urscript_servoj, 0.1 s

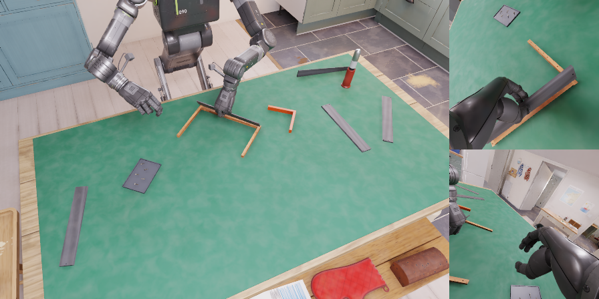R joints 36 45 -6 91 79 -73 -18, 544 -319 1001, 15 33 -93, 83 47 30, 28, tips 15 25 124, 24 68 125, 7 69 125, -10 40 66, -21 39 59. L joints 54 11 -58 79 53 -85 0, 462 -7 820, -27 25 -93, -52 78 36, 0, tips 16 -42 123, 23 -58 125, 6 -56 124, -10 -43 56, -22 -42 51. Torso joints 307. Base. Camera 1455 -438 1826, -59 26 -76, 40 92 1
servoj([0.6362, 0.7874, -0.1054, 1.5815, 1.3702, -1.2790, -0.3113]) # right
rq_move(181) # right
set_thumb([0.015, 0.025, 0.124]) # right
set_index([0.024, 0.068, 0.125]) # right
set_middle([0.007, 0.069, 0.125]) # right
set_ring([-0.010, 0.040, 0.066]) # right
set_little([-0.021, 0.039, 0.059]) # right
servoj([0.9351, 0.1859, -1.0206, 1.3813, 0.9194, -1.4914, -0.0030]) # left
rq_move(255) # left
set_thumb([0.016, -0.042, 0.123]) # left
set_index([0.023, -0.058, 0.125]) # left
set_middle([0.006, -0.056, 0.124]) # left
set_ring([-0.010, -0.043, 0.056]) # left
set_little([-0.022, -0.042, 0.051]) # left
set_torso([0.307])
set_base([0.000, 0.000, 0.0000])

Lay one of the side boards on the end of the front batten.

rq_move(180) # right
set_thumb([0.015, 0.025, 0.125]) # right
set_index([0.024, 0.067, 0.126]) # right
set_ring([-0.010, 0.041, 0.066]) # right
servoj([0.9357, 0.1823, -1.0257, 1.3800, 0.9092, -1.4939, 0.0094]) # left
set_thumb([0.018, -0.056, 0.117]) # left
set_index([0.022, -0.049, 0.122]) # left
set_middle([0.006, -0.048, 0.119]) # left
set_ring([-0.010, -0.042, 0.056]) # left
set_little([-0.022, -0.041, 0.051]) # left
